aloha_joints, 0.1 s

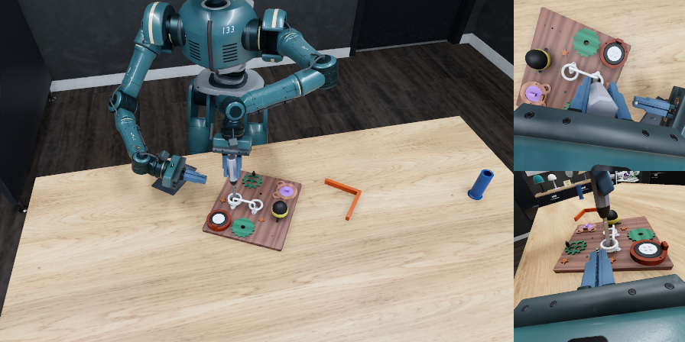R joints 45 21 -55 67 -57 55 -88, 518 37 90, -1 97 -23, 100 2 4, 2. L joints 97 36 -102 97 -103 72 -115, 546 146 165, 34 1 -94, 0 -100 -1, 28. Torso joints 359. Base. Camera 1373 361 1044, -69 -11 -72, -15 99 -1
[1.699, 0.622, -1.785, 1.696, -1.806, 1.263, -2.010, 0.25, 0.787, 0.364, -0.968, 1.176, -0.989, 0.965, -1.535, 0.02, 0.359, 0.000, 0.000, 0.000]

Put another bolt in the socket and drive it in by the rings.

[1.692, 0.621, -1.788, 1.693, -1.808, 1.256, -2.010, 0.00, 0.748, 0.305, -0.908, 1.112, -0.916, 0.990, -1.606, 0.00, 0.359, 0.000, 0.000, 0.000]
